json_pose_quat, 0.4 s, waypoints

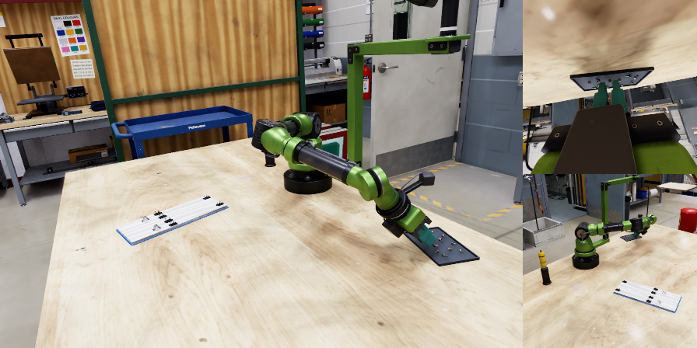R 4 507 35, -67 8 -74, -12 -99 0, 12. Camera 621 1013 473, -38 -86 -33, -90 43 -8
{"arm": {"position": [0.004, 0.507, 0.035], "rotation": [0.021, -0.931, 0.055, 0.360], "gripper": 0.012}}

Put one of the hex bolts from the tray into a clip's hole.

{"arm": {"position": [-0.017, 0.510, 0.028], "rotation": [0.034, -0.816, 0.049, 0.575]}}
